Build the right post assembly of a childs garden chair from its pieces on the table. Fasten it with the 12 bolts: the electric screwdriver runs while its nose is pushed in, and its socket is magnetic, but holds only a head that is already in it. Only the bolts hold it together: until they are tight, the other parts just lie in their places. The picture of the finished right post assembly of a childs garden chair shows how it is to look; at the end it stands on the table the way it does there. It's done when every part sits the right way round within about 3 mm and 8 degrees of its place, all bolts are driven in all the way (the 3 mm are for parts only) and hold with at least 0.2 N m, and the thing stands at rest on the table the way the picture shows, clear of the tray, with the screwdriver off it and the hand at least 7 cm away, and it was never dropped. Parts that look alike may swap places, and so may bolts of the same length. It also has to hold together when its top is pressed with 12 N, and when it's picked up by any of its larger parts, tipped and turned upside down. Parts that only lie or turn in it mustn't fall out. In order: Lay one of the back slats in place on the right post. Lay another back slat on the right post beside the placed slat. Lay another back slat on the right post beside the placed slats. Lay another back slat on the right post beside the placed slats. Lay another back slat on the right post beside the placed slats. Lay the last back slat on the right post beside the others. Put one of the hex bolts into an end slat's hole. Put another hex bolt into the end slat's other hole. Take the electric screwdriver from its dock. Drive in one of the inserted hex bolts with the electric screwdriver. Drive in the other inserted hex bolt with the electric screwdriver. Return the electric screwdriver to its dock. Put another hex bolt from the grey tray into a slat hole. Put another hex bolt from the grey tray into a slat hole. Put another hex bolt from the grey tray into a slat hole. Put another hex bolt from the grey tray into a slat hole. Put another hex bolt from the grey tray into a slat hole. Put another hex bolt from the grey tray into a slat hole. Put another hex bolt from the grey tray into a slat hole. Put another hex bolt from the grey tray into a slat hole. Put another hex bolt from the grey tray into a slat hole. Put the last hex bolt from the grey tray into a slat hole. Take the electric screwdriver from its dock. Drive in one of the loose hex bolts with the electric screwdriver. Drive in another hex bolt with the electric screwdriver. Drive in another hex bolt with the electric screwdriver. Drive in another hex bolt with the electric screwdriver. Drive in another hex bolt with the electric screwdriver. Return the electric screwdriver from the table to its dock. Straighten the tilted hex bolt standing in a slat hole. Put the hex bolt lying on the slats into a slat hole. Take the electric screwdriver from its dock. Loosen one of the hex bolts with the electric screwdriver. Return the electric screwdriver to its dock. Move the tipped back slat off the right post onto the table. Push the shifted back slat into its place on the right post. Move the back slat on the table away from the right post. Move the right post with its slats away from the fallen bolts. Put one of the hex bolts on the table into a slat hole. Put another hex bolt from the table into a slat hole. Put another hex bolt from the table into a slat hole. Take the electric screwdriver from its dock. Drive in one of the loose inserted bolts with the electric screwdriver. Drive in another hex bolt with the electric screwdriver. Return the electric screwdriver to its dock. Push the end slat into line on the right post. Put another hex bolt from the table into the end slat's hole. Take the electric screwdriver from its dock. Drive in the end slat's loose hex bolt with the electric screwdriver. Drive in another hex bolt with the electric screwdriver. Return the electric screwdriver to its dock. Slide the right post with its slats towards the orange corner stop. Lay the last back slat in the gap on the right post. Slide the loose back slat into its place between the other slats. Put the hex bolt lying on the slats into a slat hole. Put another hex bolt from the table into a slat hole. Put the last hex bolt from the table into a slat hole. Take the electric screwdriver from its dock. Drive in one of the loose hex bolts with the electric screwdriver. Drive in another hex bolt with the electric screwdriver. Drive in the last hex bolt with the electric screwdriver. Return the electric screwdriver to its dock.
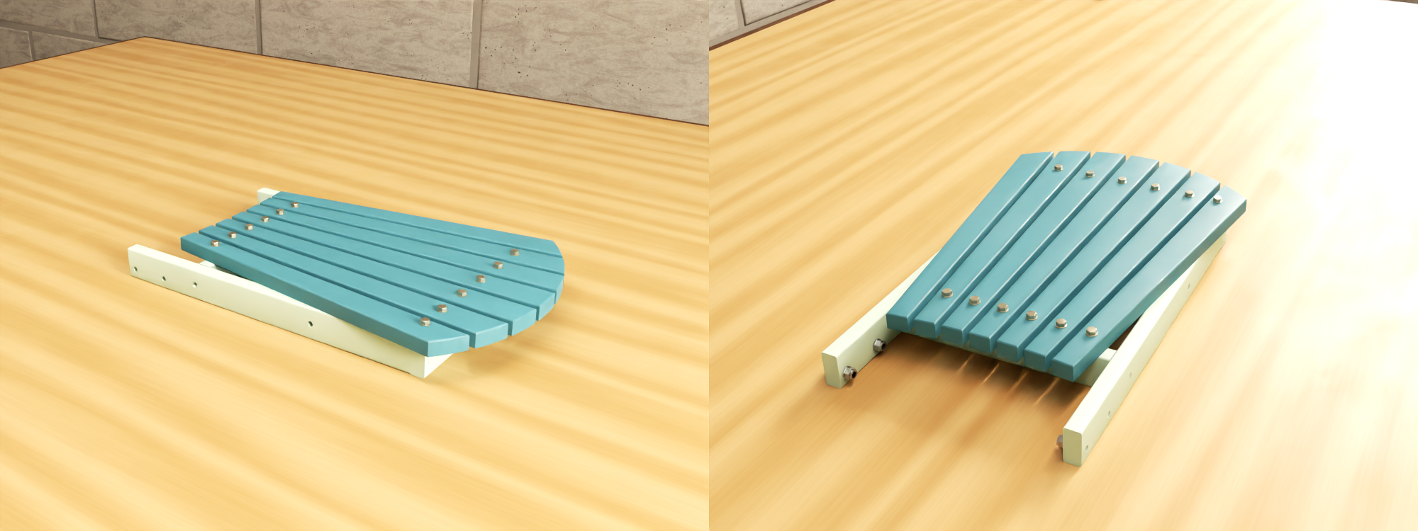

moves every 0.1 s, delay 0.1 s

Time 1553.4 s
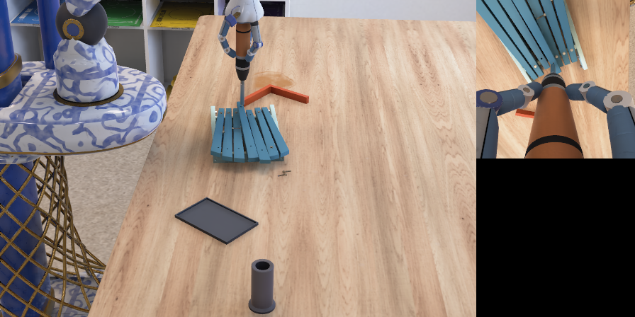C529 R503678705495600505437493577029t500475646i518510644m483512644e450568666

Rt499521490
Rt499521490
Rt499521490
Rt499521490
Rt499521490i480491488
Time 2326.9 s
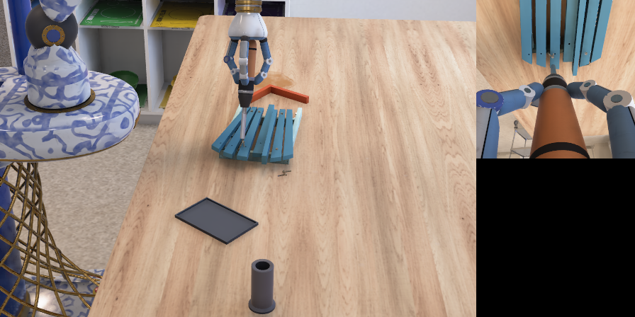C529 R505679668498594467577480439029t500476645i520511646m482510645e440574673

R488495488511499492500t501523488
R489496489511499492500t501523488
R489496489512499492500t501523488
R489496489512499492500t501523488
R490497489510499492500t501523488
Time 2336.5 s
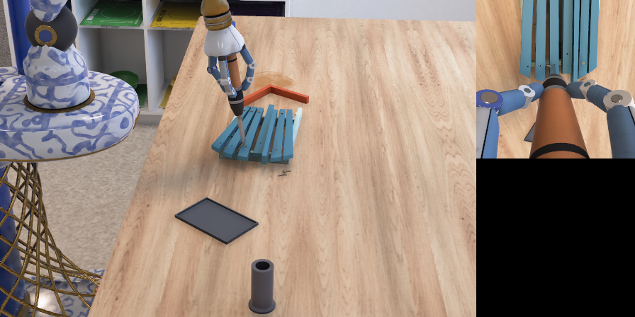C529 R498682660521598498575483436029t500476645i520510645m482511645e425566662

R501504500t502522489i475480481m514491492
R501504499t502523489i472483480m512487492
R502504499t502523489i468490481m510482492
Rt502521490i468496482m507478492
Rt502521490i467497483m507476491
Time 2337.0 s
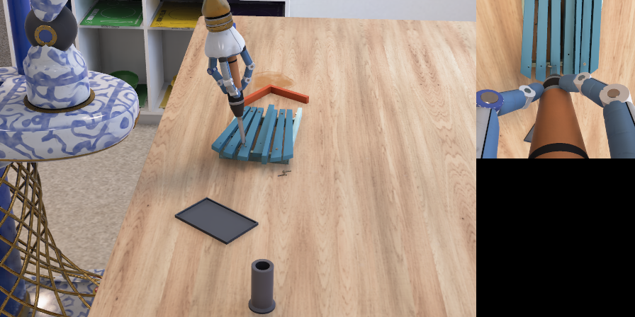C529 R498683661519598498575484436030t500476645i524499644m488517644e426567662

Rt502521490i467498483m507475491
Rt502521490i468498483m508474490
Rt502521490i467499483m508474489
Rt502521490i467500484m508472489
Rt502521490m509472488
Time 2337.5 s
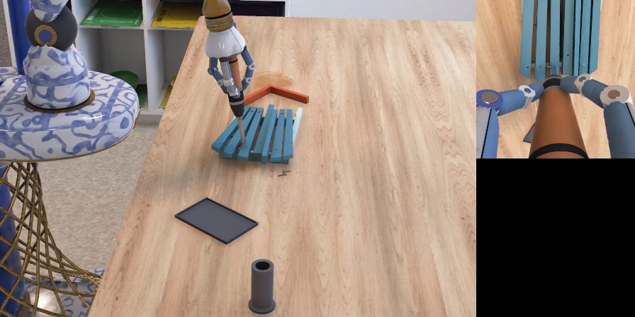C529 R499683661520598499576484437029t500476645i523501644m486516644e426567662

Rt502521489i467501483m509471487
R499501498t502521490m509470487
R498500498t502522490i467502484
R498499499t502522490m511470486
R498499499t502521490i468501484
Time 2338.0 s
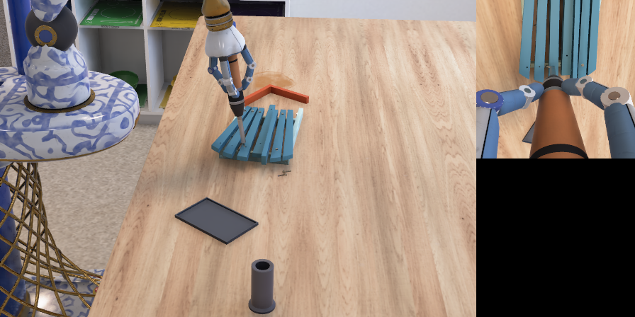C529 R499682661521598499576484437029t500476645i521505645m483514645e425567662

Rt502521489
Rt502521489i479494487m525480485
Rt502520490i485491490m531485484
Rt501520490i488489490m533488484
Rt501521489i488488490m534489483
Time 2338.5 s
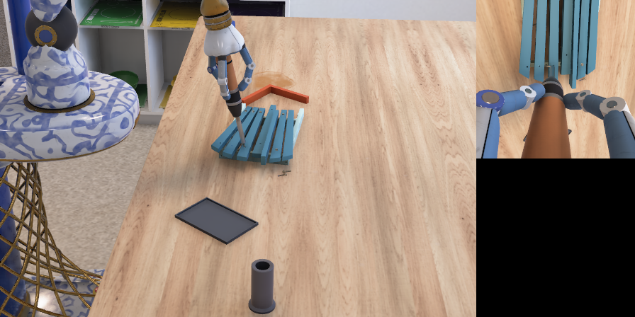C529 R498682660521598499575483436030t500477645i508513642m469503646e424566662

R500501500500500501500t501521489i488488490m533490484
R500501500t501520490i488488491m533490484
Rt501520490i488488491m534490484
Ri489487491
Rm534490483
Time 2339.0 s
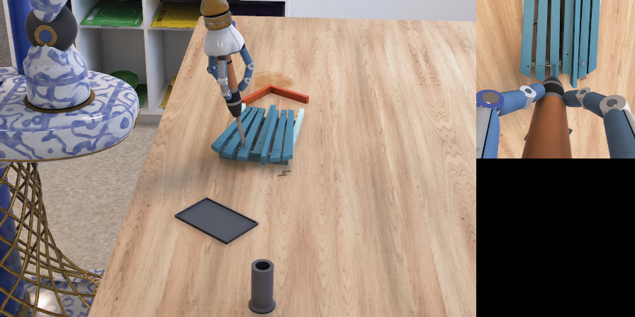C529 R498682660520598498575483436029t500477645i510511643m471506646e424566662

Ri489487491m534490483
Rm535490483
Ri488488492
Rm535488481
hold
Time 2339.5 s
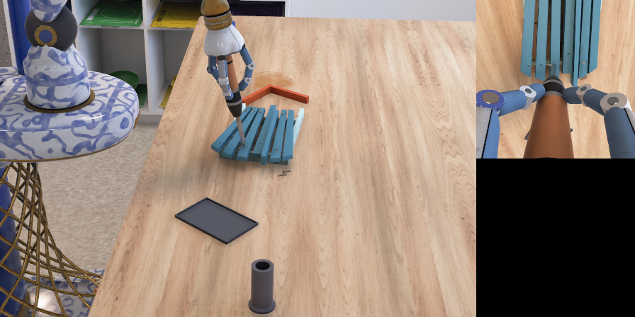C529 R498682660520598498575484436029t500477645i514510643m474509646e424566662

hold
Rm533487482
hold
Rt499520490i485490491m533487481
Rt499520490
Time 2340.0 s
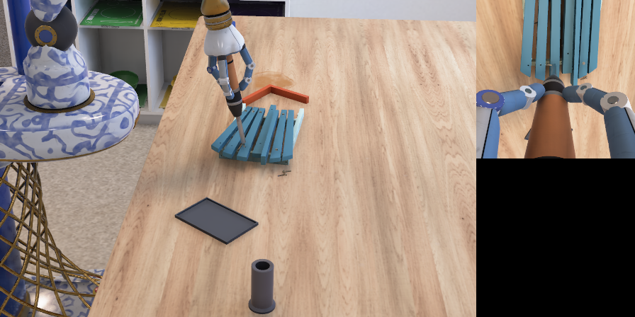C529 R498682660520598498575484436029t500477645i515509644m475510646e424566662

Rt499520490m533487481
Rt499520490
Rt499520490i484491491m533487481
Rt499520490
Rt499520490
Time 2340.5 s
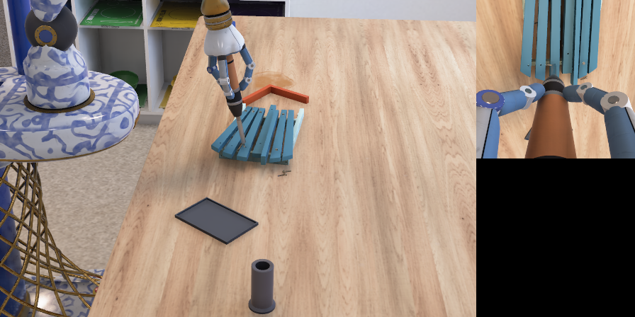C529 R498682660520598498575484436029t500477645i515509644m475511646e425566662

Rt499520490
Rt499520490m533486480
Rt499520490i484492492
Rt498520490m533486480
Rt498520490
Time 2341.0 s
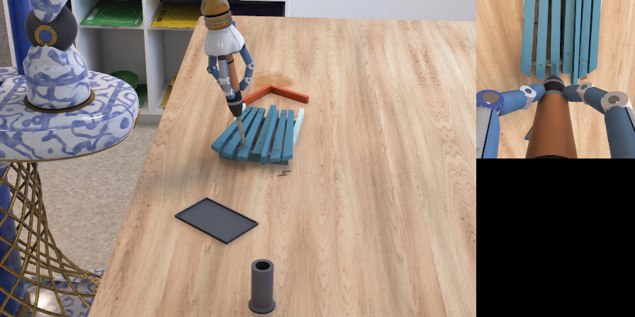C529 R498682660520598498575484436029t500478645i516509644m476511646e424566662

Rt498519490
Rt498519490i484492492
Rt498519490m533486480
Rt498519490
Rt498519490i484493492
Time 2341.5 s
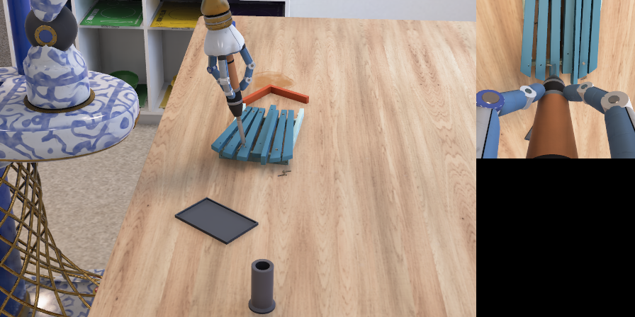C529 R498682660520598498575484436029t500478645i516509644m477512646e424566662

Rt498519490m533485479
Rt498519490i484493493
Rt498519491i484494493
Rt498519491
Rt498519491
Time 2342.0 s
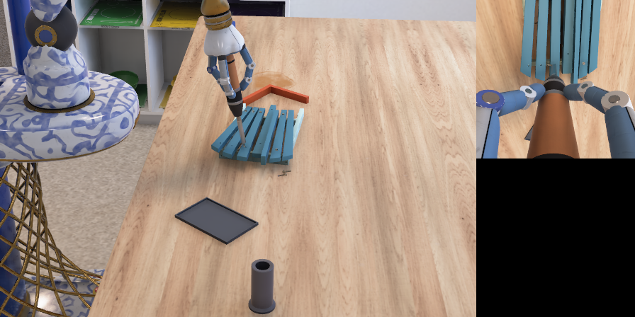C529 R498682660520598498575484436029t500478645i517509644m478513646e424566662

Rt498519490
Rt498519490i484495493
Rt498519491m531483479
Rt498518491
Rt498518491
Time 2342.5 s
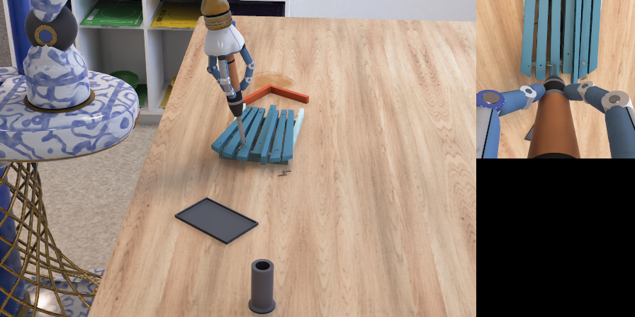C529 R498682660520598498575484436029t500478645i517509644m478513646e424566662

Rt498518490i483496493
Rt498518490
Rt498518491
Rt498518491m530483480
Rt498518491i483497493
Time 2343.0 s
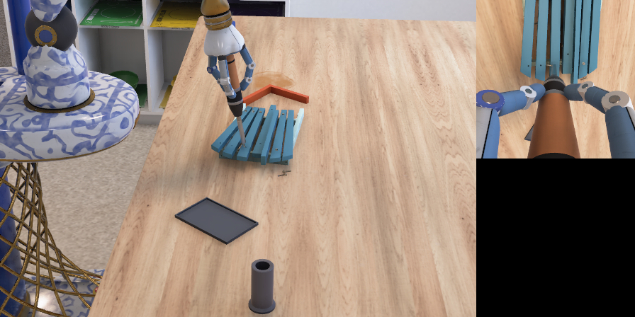C529 R498682660520598498575484436029t500478645i517509644m478513646e424566662

Rt498518491
Rt498518491
Rt498518491i484497494
Rt498518491
Rt498518491
Rt498518492
Rt498518491m530483479
Rt498518491
Rt498518491i483498494
R500500500t498518491m530483480
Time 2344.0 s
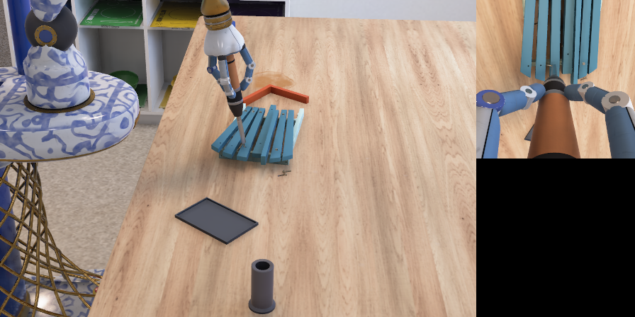C529 R498682660520598498575484436029t500478645i517510644m478513645e424566662

R500499500t498518491
Rt498517491
Rt498517491m530482479
Rt498517491
Rt498517491
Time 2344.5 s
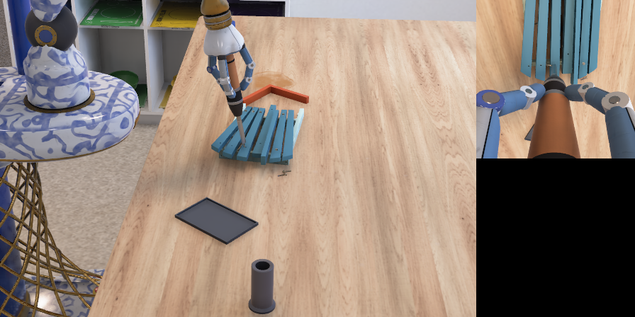C529 R498682660520598498575484436029t500478645i517511645m478513646e424566662

Rt498517491
Rt498517492
Rt498517492
Rt498517492i484498494
Rt498517491
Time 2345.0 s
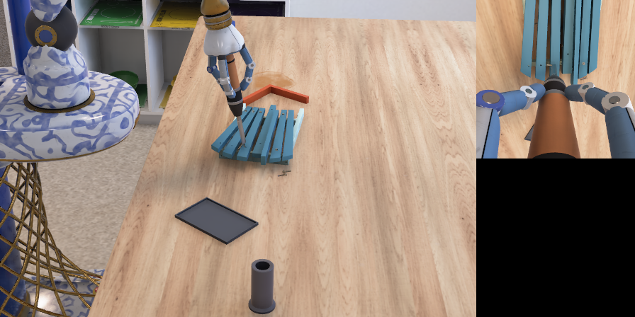C529 R498682660520598498575484436029t500478645i516511645m478513646e424566662

Rt498517491
Rt498517491
Rt498517491
Rt498517492
Rt498517491
Rt498517491
Rt498517491
Rt498517492
Rt498517492
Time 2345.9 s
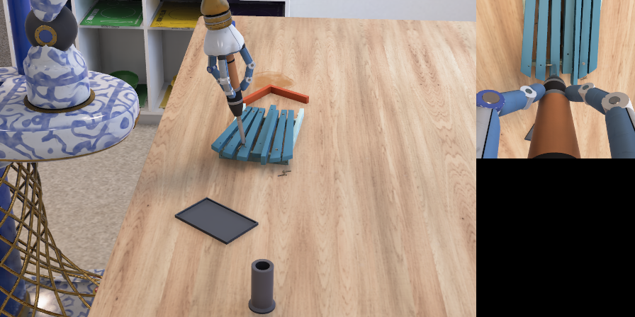C529 R498682660520598498575484436029t500478645i516511645m478513645e424566662

Rt498517492
Rt498517492
Rt498517492
Rt498517492
Rt498517492
Rt498517492
Rt498517492
Rt498517492
Rt498517492
Rt498517492
Rt498517492
Rt498517492
Rt498517492
Rt498517492m531482478
Rt498517492
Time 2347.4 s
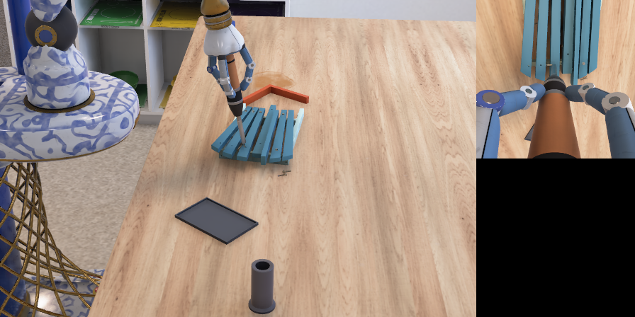C529 R498682660520598498575484436029t500478645i516512645m478513645e424566662

Rt498517492m530482479
Rt498517492
Rt498517492
Rt498517492m530482478
Rt498517492
Rt498517492
Rt498517492
Rt498517492i484497494
Rt498517492
Rt498517492
Rt498517492
Rt498517492
Rt498517492
Rt498517492
Rt498517492
Rt498517492
Rt498517492
Rt498517492
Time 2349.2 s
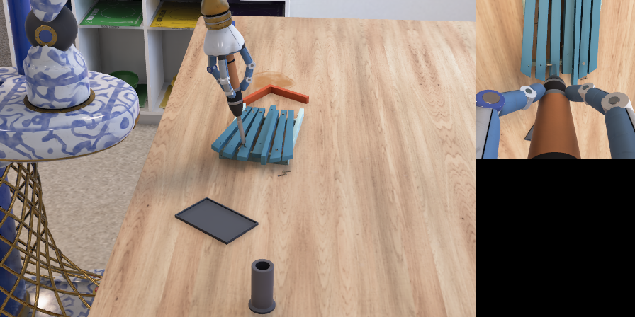C529 R498682660520598498575484436029t500478645i516512645m478513645e424566662

Rt498517492
Rt498517492
Rt498517492
Rt498517492
Rt498517492
Rt498517492
Rt498517492
Rt498517492
Rt498517492
Rt498517492
Rt498517492
Rt498517492
Rt498517492
Rt498517492
Rt498517492
Rt498517492
Rt498517492
Rt498517492
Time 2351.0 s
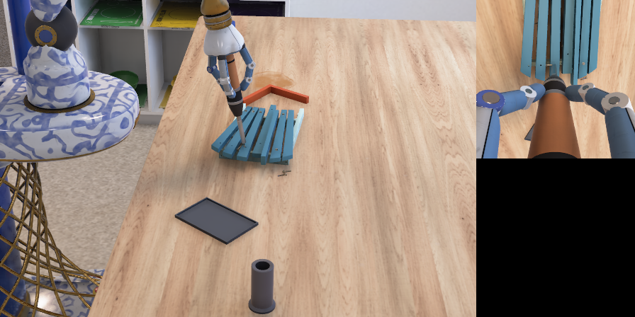C529 R498682660520598498575484436029t500478645i516512645m478513645e424566662

Rt498517492
Rt498517492
Rt498517492
Rt498517492
Rt498517492
Rt498517492
Rt498517492
Rt498517492
Rt498517492
Rt498517492
Rt498517492
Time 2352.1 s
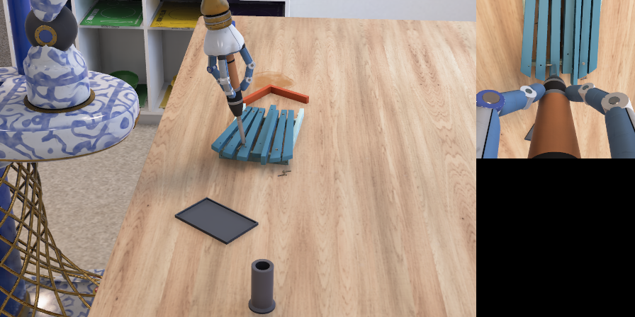C529 R498682660520598498575484436029t500478645i516512645m478513645e424566662

Rt498517492
Rt498517492
Rt498517492i484496493
Rt498517492
Rt498517492
Rt498517492
Rt498517492m530482478
Rt498517492
Rt498517492
Rt498517492
Rt498517492
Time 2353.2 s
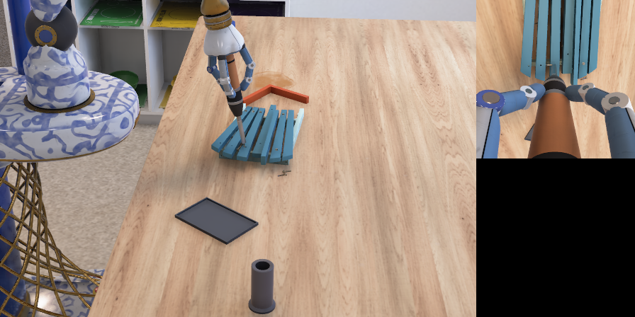C529 R498682660520598498575484436029t500478645i516512645m478513645e424566662

Rt498517492
Rt498517492
Rt498517492
Rt498517492
Rt498517492
Rt498517492
Rt498517492
Rt498517492
Rt498517492
Rt498517492
Rt498517492
Rt498517492
Rt498517492
Rt498517492
Rt498517492
Rt498517492
Rt498517492
Rt498517492
Rt498517492
Rt498517492
Rt498517492
Rt498517492
Rt498517492
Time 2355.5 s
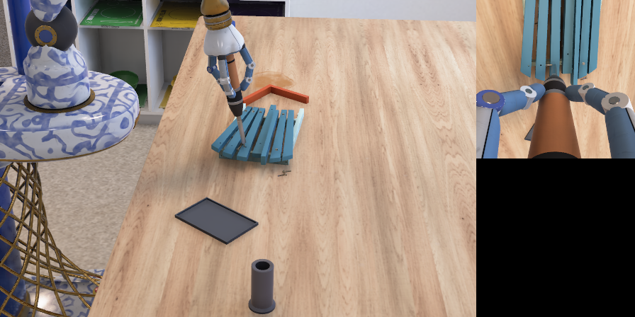C529 R498682660520598498575484436029t500478645i516512645m478513645e424566662

Rt498517492
Rt498517492
Rt498517492
Rt498517492
Rt498517492
Rt498517492i485496493
Rt498517492
Rt498517492
Rt498517492
Rt498517492
Rt498517492
Rt498517492
Rt498517492
Rt498517492
Rt498517492
Rt498517492
Rt498517492
Rt498517492
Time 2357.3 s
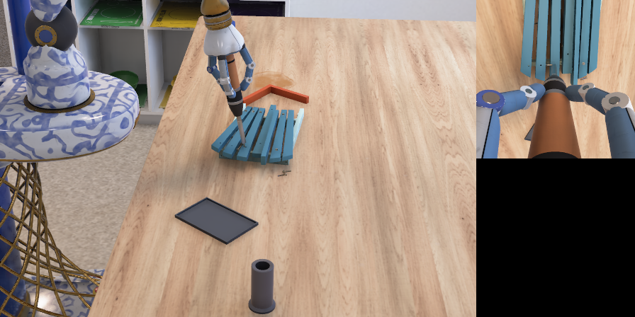C529 R498682660520598498575484436029t500478645i516512645m478513645e424566662

Rt498517492
Rt498517492
Rt498517492
Rt498517492
Rt498517492
Rt498517492
Rt498517492
Rt498517492
Rt498517492
Rt498517492
Rt498517492
Rt498517492
Rt498517492
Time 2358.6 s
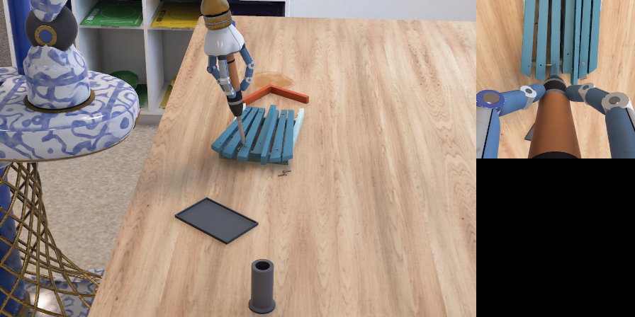C529 R498682660520598498575484436029t500478645i516512645m478513645e424566662

Rt498517492
Rt498517492
Rt498517492i485496494
Rt498517492
Rt498517492
Rt498517492
Rt498517492
Rt498517492
Rt498517492
Rt498517492
Rt498517492
Rt498517492
Rt498517492
Rt498517492
Rt498517492
Rt498517492
Rt498517492
Rt498517492
Rt498517492
Rt498517492
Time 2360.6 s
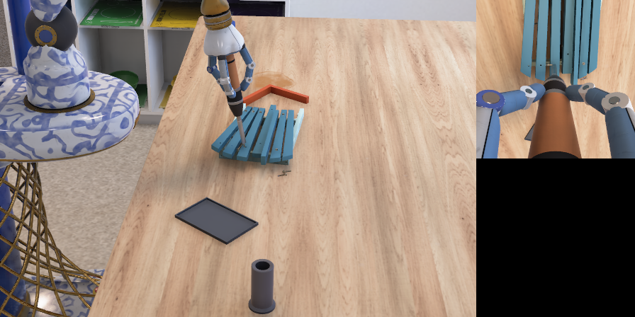C529 R498682660520598498575484436029t500478645i517512645m478513645e424566662

Rt498517492
Rt498517492
Rt498517492
Rt498517492
Rt498517492
Rt498517492
Rt498517492
Rt498517492
Rt498517492
Rt498517492
Rt498517492
Rt498517492
Rt498517492
Rt498517492m529481478
Rt498517492
Rt498517492
Rt498517492
Rt498517492
Rt498517492
Rt498517492
R502499501501500500500t498517492
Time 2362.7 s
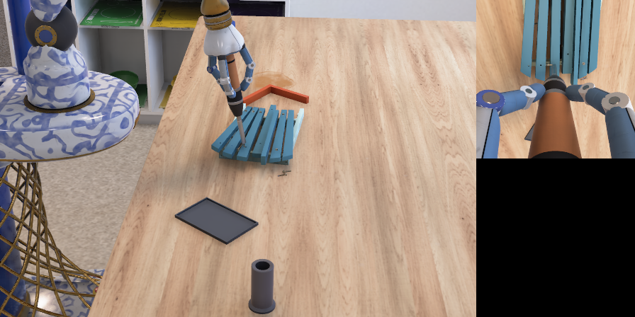C529 R498682660520598498575484436029t500478645i517512645m478513645e424566662

R504499501501500502500t498517492
R505499501500500503500t498517492
R506499500500500504500t498517492i484496493
R506499500500500504500t498517492
R506499500501500504500t498517492
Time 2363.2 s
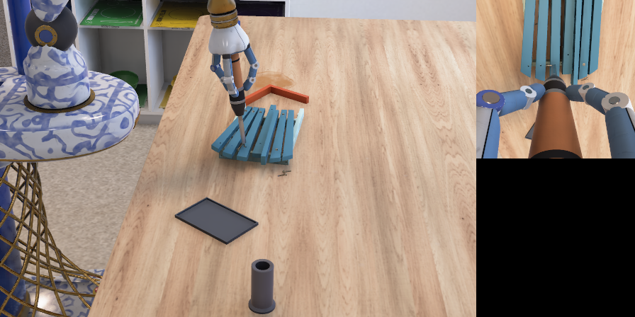C529 R500681660514599498576488436029t500478645i517512646m479513645e428568662

R504499500t498517492
R502499500500500501500t498517492
Rt498517492
Rt498517492i484495493
Rt498517492
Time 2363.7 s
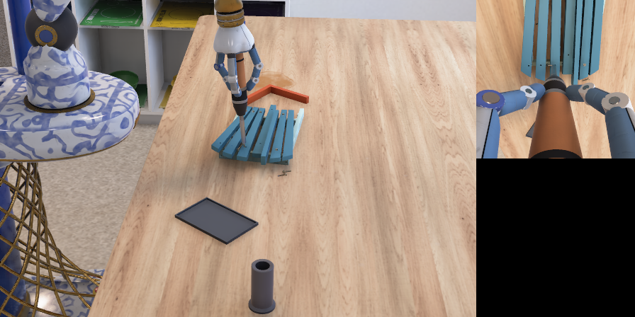C529 R501681661511599498576490436029t500478645i517512646m479513645e430568662

Rt498517492
Rt498517492
Rt498517492
Rt498517492
Rt498517492
Rt498517492
Rt498517492
Rt498517492
Rt498517492
Rt498517492
Rt498517492
Rt498517492
Rt498517492
Rt498517492
Rt498517492
Rt498517492
Rt498517492
Rt498518492
Rt498518492
Rt498518492
Rt498518492
Rt498518492
Rt498518492
Rt498518491
Rt498518491
Rt498518491
